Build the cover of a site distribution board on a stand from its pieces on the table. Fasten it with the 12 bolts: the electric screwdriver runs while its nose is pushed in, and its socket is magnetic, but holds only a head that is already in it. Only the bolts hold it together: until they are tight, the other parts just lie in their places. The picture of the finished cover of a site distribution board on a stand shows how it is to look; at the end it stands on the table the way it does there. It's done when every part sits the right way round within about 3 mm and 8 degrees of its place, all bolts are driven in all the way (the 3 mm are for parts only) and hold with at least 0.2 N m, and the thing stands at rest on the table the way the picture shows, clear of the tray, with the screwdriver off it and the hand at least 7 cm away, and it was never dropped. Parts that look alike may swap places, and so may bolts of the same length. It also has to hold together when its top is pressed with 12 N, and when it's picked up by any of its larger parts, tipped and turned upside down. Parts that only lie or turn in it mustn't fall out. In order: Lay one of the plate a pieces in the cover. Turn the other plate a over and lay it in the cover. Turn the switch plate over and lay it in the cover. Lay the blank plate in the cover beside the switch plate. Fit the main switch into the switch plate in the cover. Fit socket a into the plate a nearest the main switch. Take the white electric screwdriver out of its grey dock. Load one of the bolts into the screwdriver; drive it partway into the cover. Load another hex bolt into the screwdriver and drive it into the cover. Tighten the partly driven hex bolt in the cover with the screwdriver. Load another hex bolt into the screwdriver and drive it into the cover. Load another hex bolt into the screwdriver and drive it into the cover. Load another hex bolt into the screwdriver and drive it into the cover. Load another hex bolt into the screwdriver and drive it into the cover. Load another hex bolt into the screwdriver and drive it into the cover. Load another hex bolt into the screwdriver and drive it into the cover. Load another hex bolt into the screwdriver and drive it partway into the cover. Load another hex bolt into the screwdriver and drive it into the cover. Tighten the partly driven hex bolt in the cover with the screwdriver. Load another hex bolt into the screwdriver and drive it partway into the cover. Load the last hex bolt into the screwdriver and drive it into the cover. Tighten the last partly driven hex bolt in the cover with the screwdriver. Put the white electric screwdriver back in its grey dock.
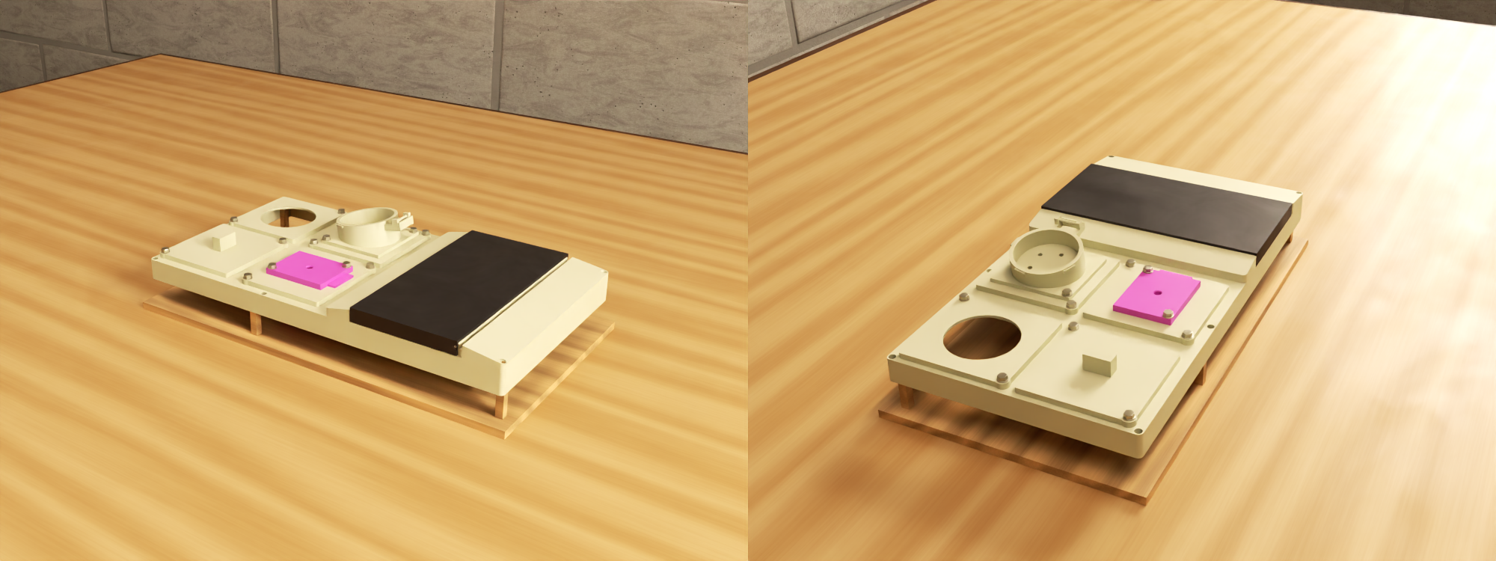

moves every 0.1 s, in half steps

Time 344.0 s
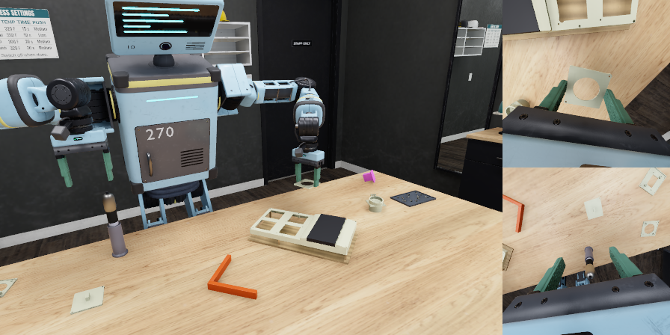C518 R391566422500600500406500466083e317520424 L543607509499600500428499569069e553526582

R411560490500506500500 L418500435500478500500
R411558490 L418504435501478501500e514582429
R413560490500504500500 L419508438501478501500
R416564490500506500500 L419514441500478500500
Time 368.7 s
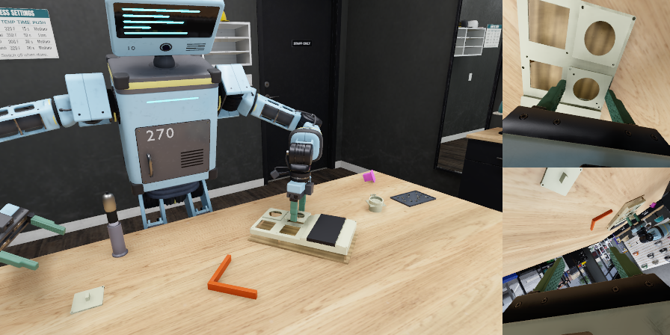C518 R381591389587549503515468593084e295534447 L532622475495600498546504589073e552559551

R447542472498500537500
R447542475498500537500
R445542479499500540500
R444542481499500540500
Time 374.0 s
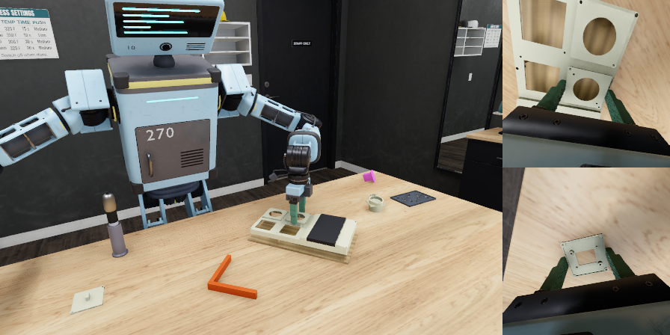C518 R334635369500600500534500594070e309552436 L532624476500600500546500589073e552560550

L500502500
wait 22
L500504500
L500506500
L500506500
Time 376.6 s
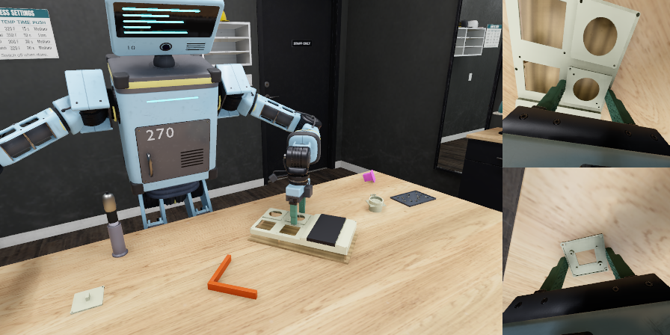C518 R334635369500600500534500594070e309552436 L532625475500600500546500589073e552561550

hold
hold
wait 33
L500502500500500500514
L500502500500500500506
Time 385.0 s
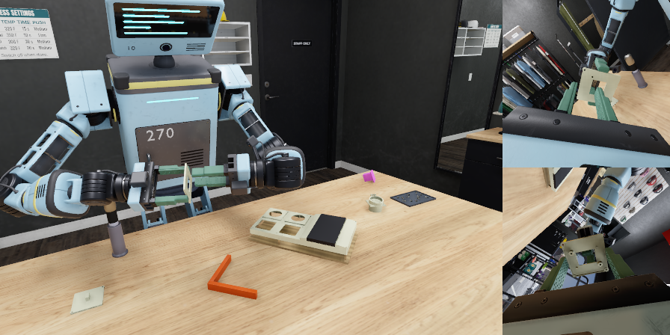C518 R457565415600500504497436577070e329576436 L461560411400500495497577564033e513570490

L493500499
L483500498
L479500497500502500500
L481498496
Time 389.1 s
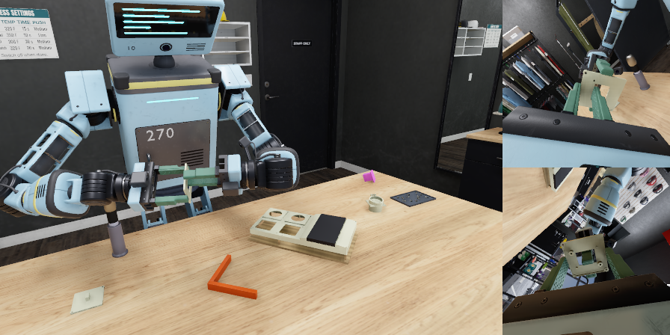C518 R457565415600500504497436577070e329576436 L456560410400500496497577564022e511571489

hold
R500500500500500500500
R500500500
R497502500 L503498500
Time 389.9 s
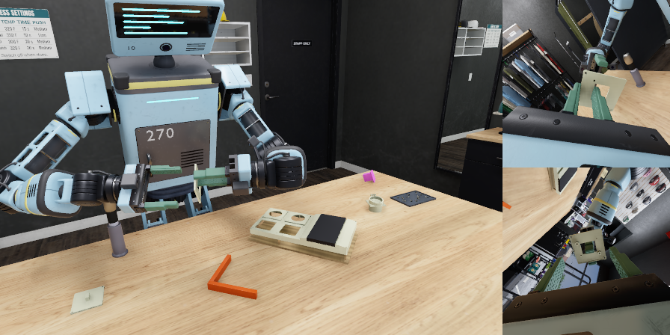C518 R449568414600505502501434576084e322573438 L463562412400504496500576565022e515569491

R446540488507508531500 L556538531506494467500
R450544483507508534460 L548546531507494466500
R451544482508508535460 L545546531509494464500
R454546485508508535460 L542546531509494464500
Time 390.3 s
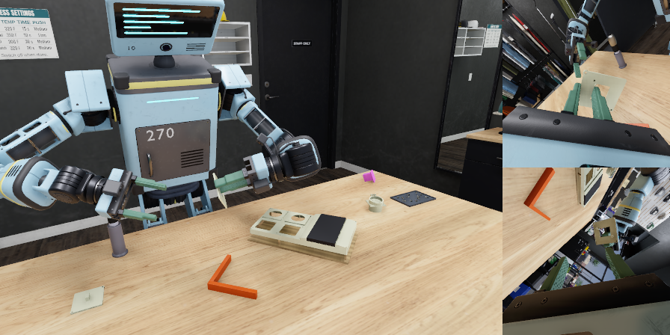C518 R438577411596528497522433571062e312557436 L474571418404528492515570569022e525569499

R454544487508508535460 L542542531507494463500
R456544489508508535500 L542542531507494463500
R454544490507510537500 L542544531509494464500
R454544490507510537500 L541546533509494464500
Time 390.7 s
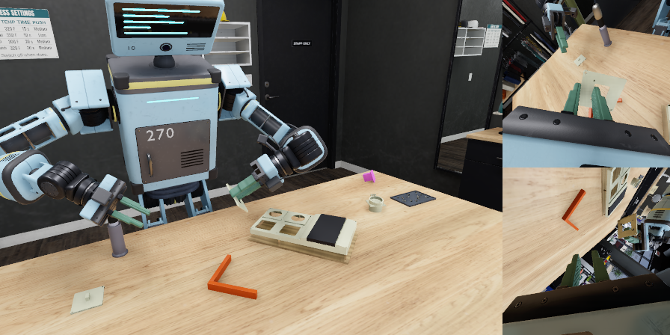C518 R428586408585553494543438565022e309550436 L483580425416554490529560574022e534566506

R453546489508510535500 L541548535509494464500
R451548488508508535500e498484496 L542548534509494464500
R451548488508508535500 L545548534507494463500
R453546489508508535500 L546546532509494461500
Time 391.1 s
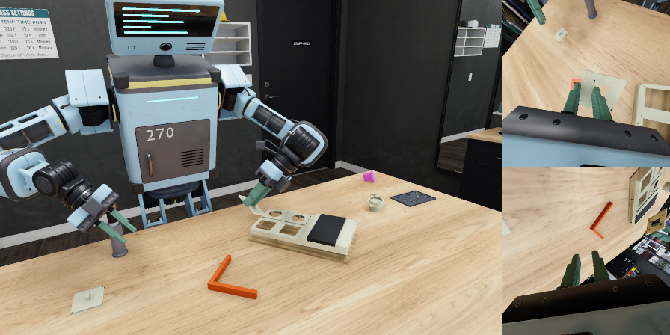C518 R418596406568573492562448558022e308547435 L492590432434575490540546579022e540564513

R452546490507510537500 L548548534510494463500
R450542492505510535500 L548544534509494464500
R450544492508508535500 L549544535509494464500
R449544490508508535500 L552544535507494463500
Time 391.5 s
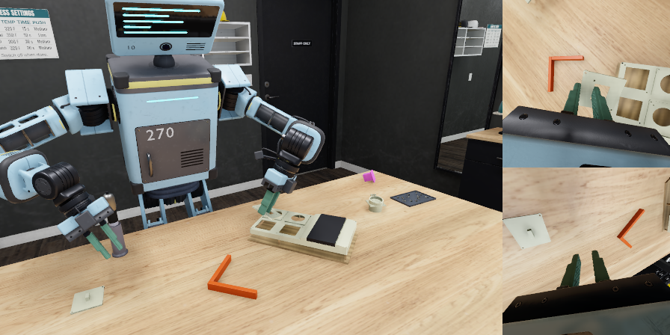C518 R407606404546588493578463551022e310548434 L503600440457590493547529584022e544561518

R447540492508508535500 L551542534507494463500
R446540493507510537500 L548540537509492464500
R447540492507510537500 L547540538509492464500
R450540489508508535500 L547542538509494464500
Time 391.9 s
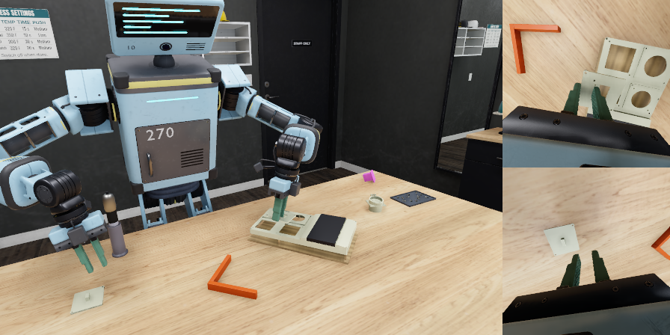C518 R396615402521598496588483544022e313550432 L514610447484599497547511587022e547560522

R457544490507508531500 L538548530507496471500
R462548494505508530500 L528554520505496480500
R473546497504504520500 L516550512502498489500
R489538498 L504540504
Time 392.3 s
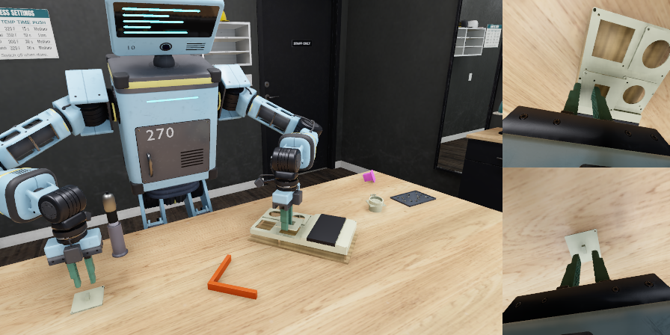C518 R388625401501600500592499539022e318554430 L520620452499600500546500589022e547562525

R497524500 L500522500
R500510500500500500500
hold
hold
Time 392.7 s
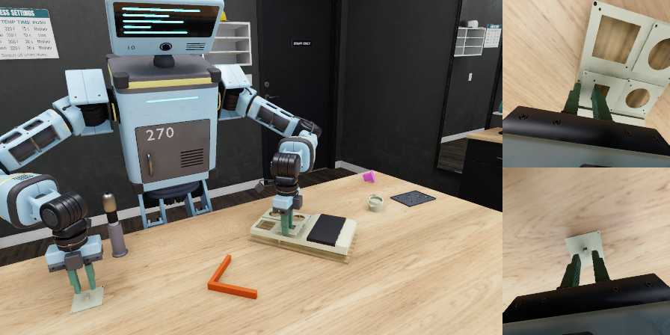C518 R388628401500600500592499539022e318555430 L520623452500600500546500589022e546563525

hold
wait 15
R500510500 L499502499
R500520500
R499524499 L499504499
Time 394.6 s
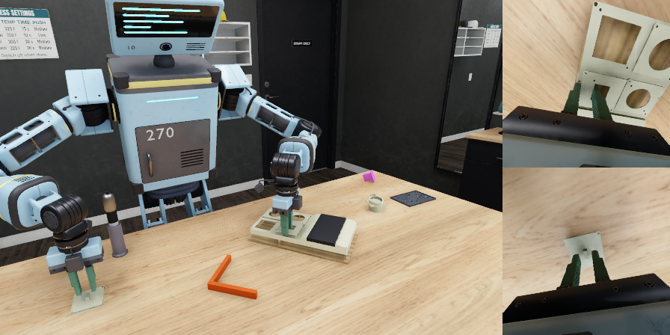C518 R388630401501600500592499539022e319556430 L520623452500600500546500589022e546563524

R500522497499500501500 L499504499
R500516500 L499504499
R500510500 L499504499
R500506500 L500504500
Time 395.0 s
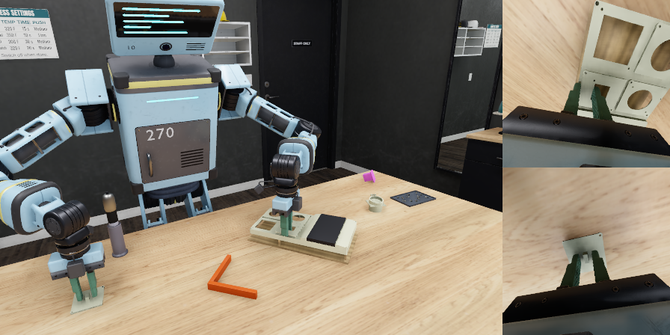C518 R387633400500600500592500539022e319558430 L520624452500600500546500589022e546563524

R500504500 L501504501
R500502500 L501504501
R500502500
hold
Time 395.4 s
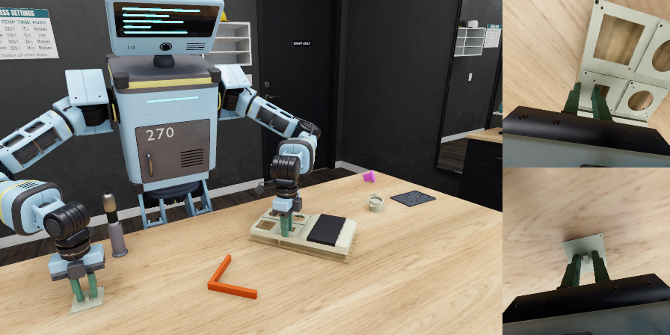C518 R387634400500600500592500539022e320558430 L520625452500600500546500589022e546563524

R500500500500500500478
hold
hold
hold
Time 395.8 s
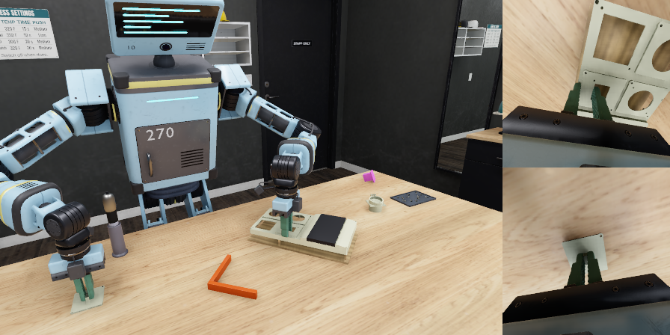C518 R387634400500600500592500539007e320558430 L520625452500600500546500589022e546563524

hold
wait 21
L500500500500500500515
L500500500500500500507
hold
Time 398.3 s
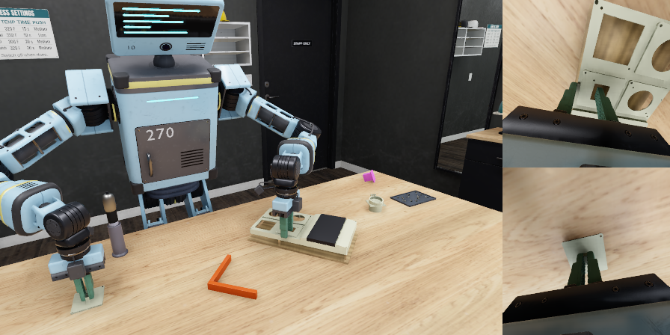C518 R387634400500600500592500539007e320558430 L520625452500600500546500589029e546563524

hold
R500496500 L500496500
R499478501 L500478500
R497456500 L501460499
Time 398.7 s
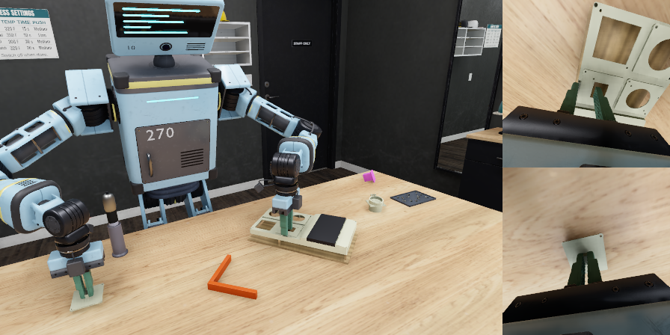C518 R387631400500600500592500539007e319557430 L520622452500600500546500589029e546563524

R496434502e486466492 L501456499
R496428502 L501464499
R497440500 L501480499
R499460499
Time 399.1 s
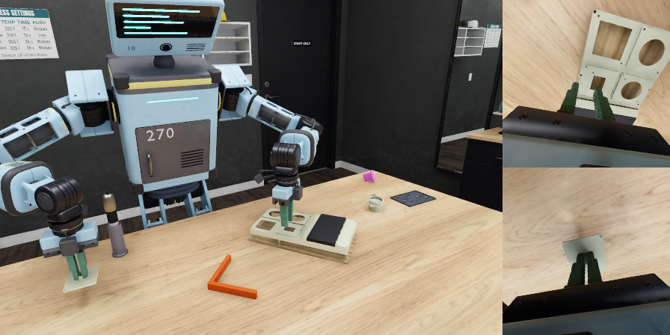C518 R387617401500600500592500539007e316551429 L520615452500600500546500589029e547560524

R499482499
R500494500
hold
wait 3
B499503500
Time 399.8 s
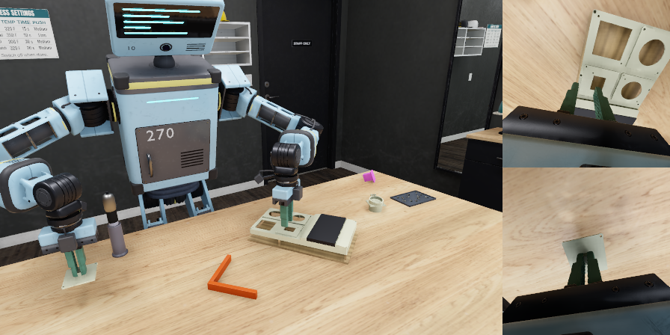C518 R386616401500600500592500539007e316550429 L520616452500600500546500589029e547560524

B499506500
B499510500
B498514500
B498518500
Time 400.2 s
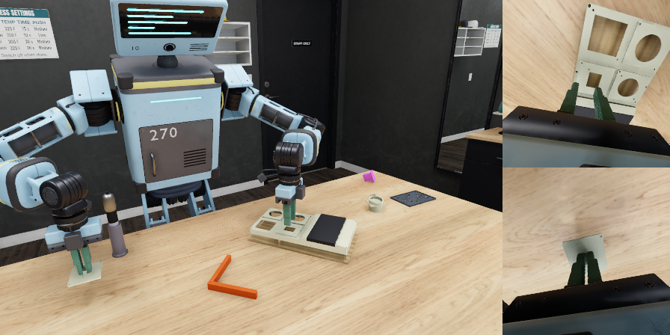C518 R390616403500600500592500539007e319550431 L523616454500600500546500589029e551560526

B497521500
B497523500
B496526500
B496529500
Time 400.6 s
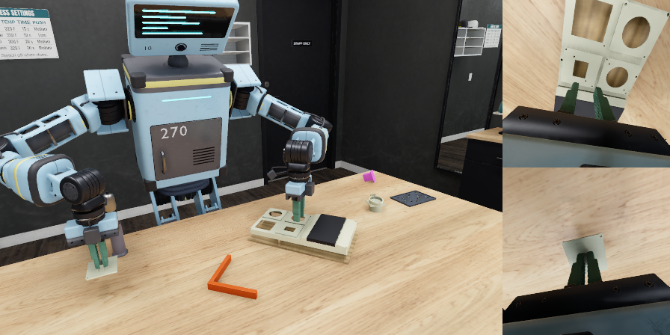C518 R398616409500600500592500539007e327550437 L531615460500600500546500589029e559560532

B496531501
B496533501
L500500500 B495535500
B495537500
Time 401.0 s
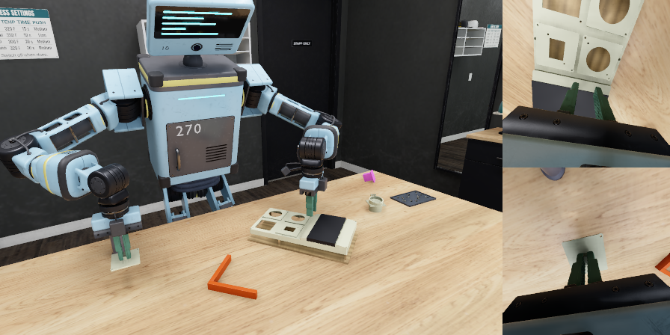C518 R410616417500600500592500539007e339550445 L543616468500600500546500589029e571560540

B495538500
B495539500
B494539500
B494539501
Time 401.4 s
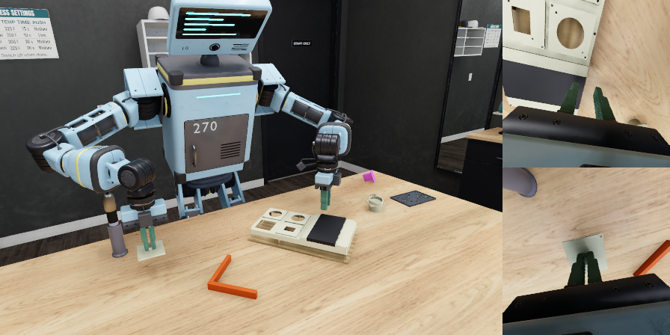C518 R424616426500600500592500539007e353550455 L557616478500600500546500589029e584560550

B495539501
B495538500
B495537500
B495536500
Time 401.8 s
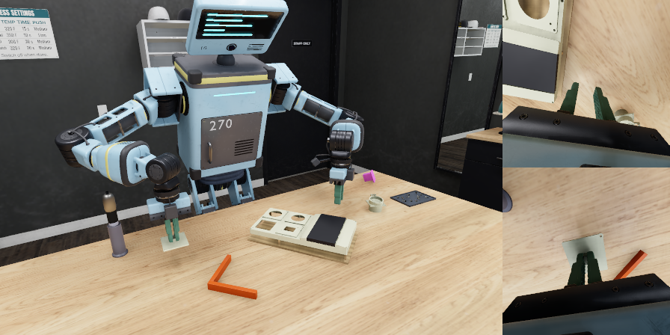C518 R438616436500600500592500539007e367550464 L571616488500600500546500589029e598560560

B496534500
B496532500
B496530500
B496527500
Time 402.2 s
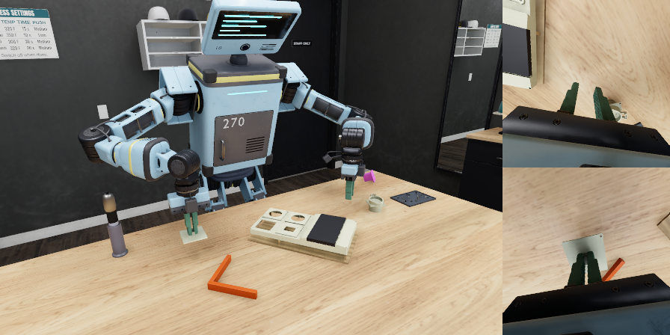C518 R449616444500600500592500539007e378550473 L583616496500600500546500589029e610560568

B496524500
B497522500
B498519500
B498515501
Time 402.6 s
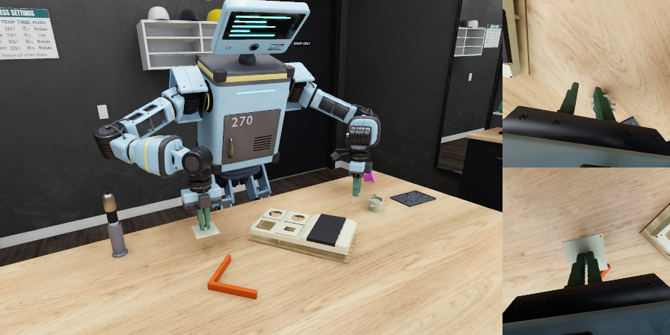C518 R457616450500600500592500539007e386550478 L591615501500600500546500589029e618560574

B498511501
B499508500
hold
hold
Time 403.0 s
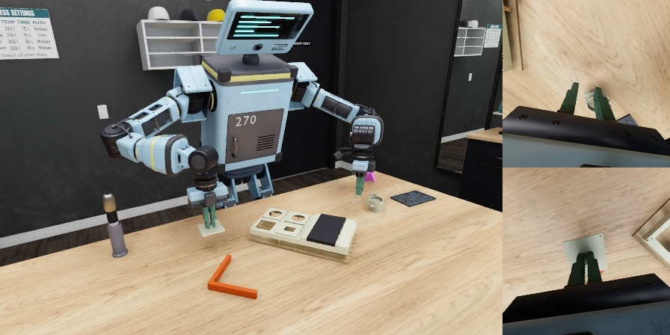C518 R460616452500600500592500539007e389550480 L594615504500600500546500589029e621560576

hold
hold
hold
hold
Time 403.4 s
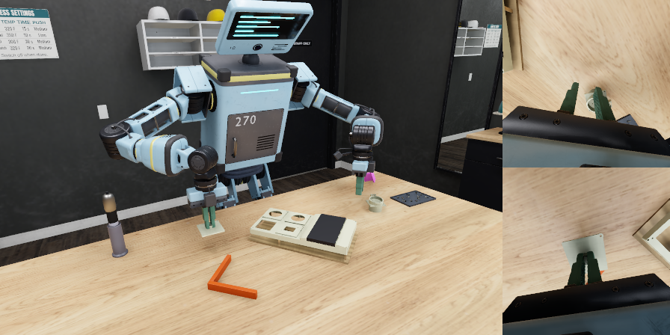C518 R460616452500600500592500539007e389550480 L593615503500600500546500589029e621560576

hold
hold
hold
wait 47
R506494503500502500500 L503500506499492501513
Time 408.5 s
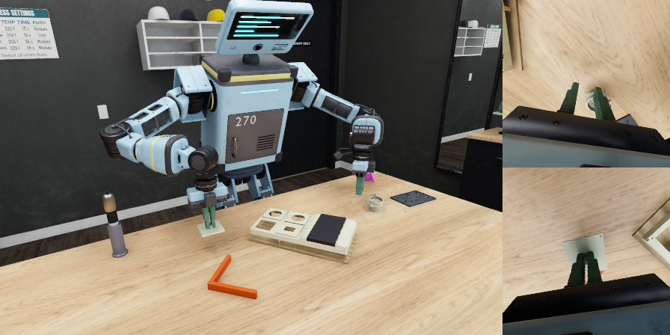C518 R460616452500600500592500539007e389550480 L593615504500600500545500589029e621560576

R517482505500508500500 L508500518496478502500
R533480512500518500500 L511500529494468503500
R547488520500526500500 L512500534494464503500
R555500524500532500500 L514500532494464503500
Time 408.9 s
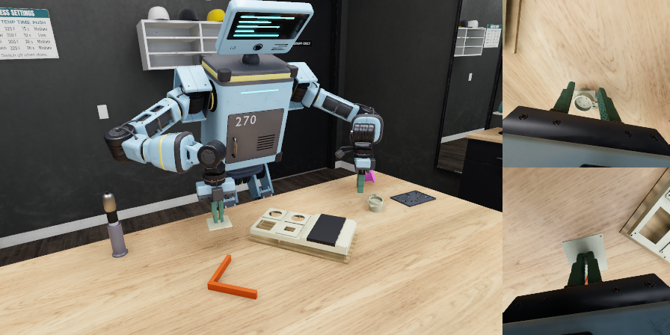C518 R468613455500600500597500525007e393552478 L596615510498600496523505597042e623560583

R559504522500534500500 L515502533494464503500
R559506522500534500500 L515502533494464503500
R559504522500534500500 L514502535494464503500
R557502521500534500500 L514502535493464504500
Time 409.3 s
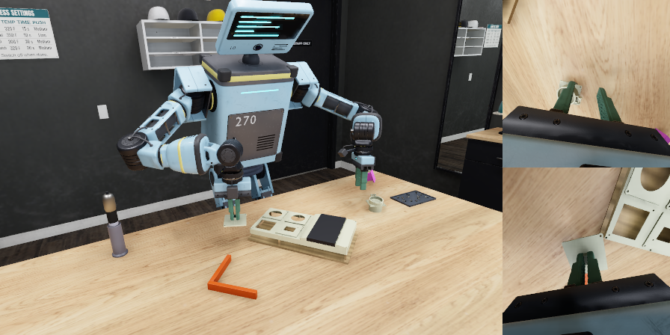C518 R481614460500600500600500499007e404558475 L599616517497600491496509599042e625559594

R557500521500534500500 L514502532493464504500
R559500522500536500500 L514500529494462503500
R557500523500536500500 L512500531494464503500
R559502522500534500500 L512500534494464503500
